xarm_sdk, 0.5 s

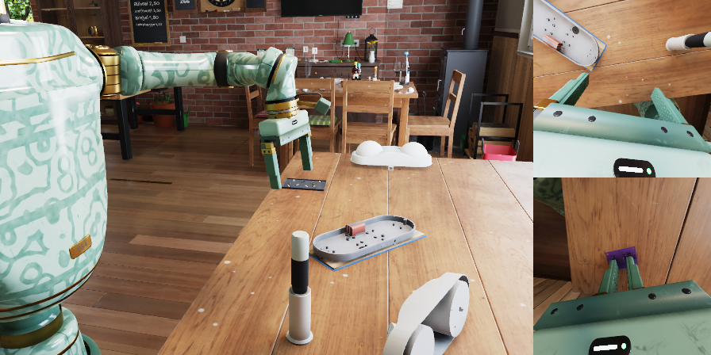R 409 -331 28, -7 20 -98, 95 32 0, 16. L 488 249 248, 15 0 -99, -37 -93 -5, 110. Base. Camera 658 -627 542, -24 92 -32, 97 24 -2
right.set_servo_cartesian([408.7, -331.3, 28.0, -179.7, -12.1, 108.7])
right.set_gripper_position(126)
left.set_servo_cartesian([488.0, 249.1, 247.8, -177.0, -7.9, -22.3])
left.set_gripper_position(850)
base.move(0.0, 0.0, 0.0)

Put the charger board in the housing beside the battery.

right.set_servo_cartesian([408.4, -329.6, 24.1, -179.9, -12.0, 108.7])
left.set_servo_cartesian([487.9, 249.0, 247.8, -177.0, -7.9, -22.3])
base.move(0.0, -0.1, 0.0)
